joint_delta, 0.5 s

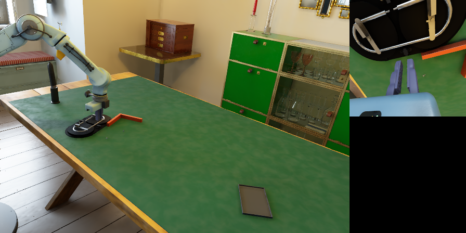R joints 25 54 -12 82 0 56 15, 570 -310 64, -1 5 -100, 95 30 0, 11. Torso joints 492. Base. Camera -98 -1344 640, 69 59 -42, 67 -73 8

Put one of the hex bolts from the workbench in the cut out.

R544522490453543592560500
